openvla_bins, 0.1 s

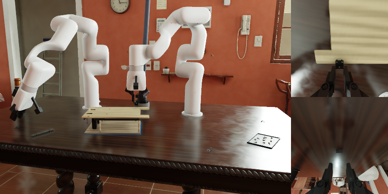R -630 86 1177, -49 83 26, -20 18 -96, 32. L -49 8 1291, -1 98 20, -100 0 -2, 19. Camera 386, 1 -98 -19

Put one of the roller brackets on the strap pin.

128 128 128 128 128 128 92 128 130 129 128 128 128 33
